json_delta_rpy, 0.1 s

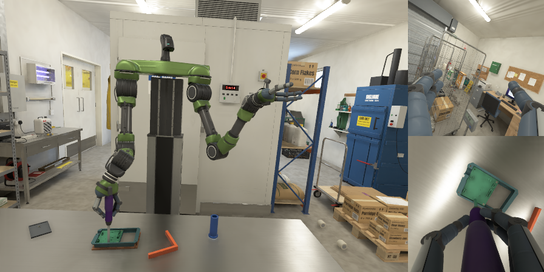R 585 -142 923, -1 3 -100, -64 77 2, 18, tips 0 -18 144, 12 15 145, -12 19 146. L 564 605 1487, 59 77 23, 73 -64 25, 118, tips 0 68 145, 12 -67 146, -12 -67 147. Base. Camera 1471 210 1433, -98 4 -17, 3 100 6

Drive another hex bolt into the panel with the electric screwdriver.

{"right": {"position": {"x": 0.0, "y": 0.0, "z": 1.9}, "grip": 0.02}, "left": {"grip": 0.93}}
